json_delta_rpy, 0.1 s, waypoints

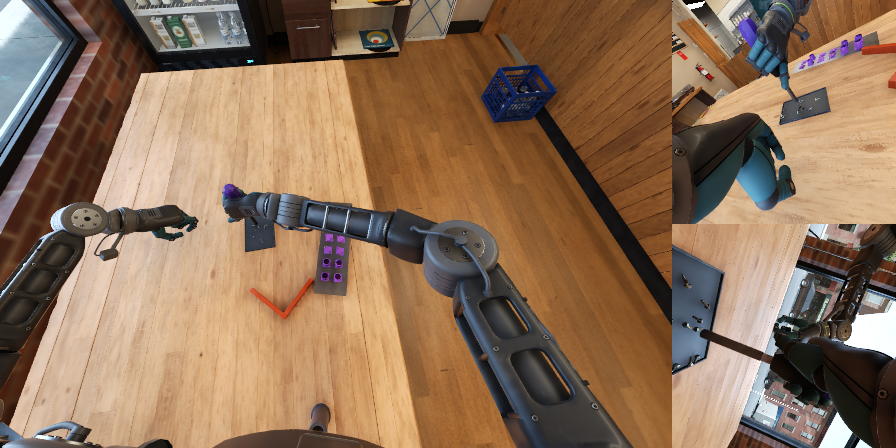R 532 335 150, 73 61 -29, -64 77 1, 0, tips 65 96 79, 21 30 73, 5 27 64, -11 31 66. L 421 480 72, 0 0 -100, -70 71 0, 3, tips 18 -34 107, 18 -60 108, 6 -43 74, -10 -40 66. Base. Head 7 66. Camera 219 8 703, 41 5 -91, 12 -99 0

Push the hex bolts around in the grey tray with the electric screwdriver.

{"right": {"position": {"x": 0.7, "y": -1.5, "z": -4.4}, "rotation": {"roll": -0.2, "pitch": 0.1, "yaw": 0.0}, "thumb": {"thumb_x": -0.2, "thumb_y": -0.1, "thumb_z": 0.5}, "index": {"index_x": 0.3, "index_y": 0.4, "index_z": -5.6}, "middle": {"middle_x": 0.2, "middle_y": 3.3, "middle_z": -3.9}, "ring": {"ring_x": 0.0, "ring_y": 2.4, "ring_z": -5.2}}, "left": {"position": {"x": 0.6, "y": -0.3, "z": -0.9}, "rotation": {"roll": -0.1, "pitch": 0.0, "yaw": 0.0}, "grip": 0.04, "thumb": {"thumb_x": 0.0, "thumb_y": -0.1, "thumb_z": 0.0}, "index": {"index_x": 0.0, "index_y": 0.7, "index_z": 0.2}, "middle": {"middle_x": 0.0, "middle_y": -0.1, "middle_z": 0.2}, "ring": {"ring_x": 0.0, "ring_y": 0.0, "ring_z": 0.1}}, "base": {"forward": 0.0, "left": -0.1, "turn_left": 0.0}, "head": {"pan": -0.6, "tilt": 0.0}}
